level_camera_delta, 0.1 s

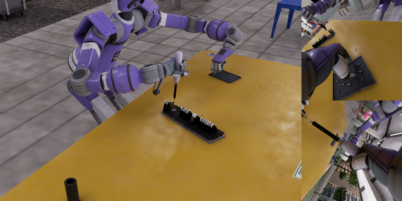R 157 693 1544, 99 14 9, -9 -1 100, 0, tips 35 64 102, 20 38 67, 6 37 67, -9 35 61. L 336 885 1921, 0 100 -1, 75 0 66, 2, tips 17 -35 107, 18 -60 107, 7 -44 74, -10 -40 66. Base. Camera 905, -2 48 88, 100 3 0

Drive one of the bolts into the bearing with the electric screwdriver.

R486509495495496493500t499501499i501509489m500509491r499509492 L500500500500500500499t500500500i500500500m500500500r500500500 B500500500
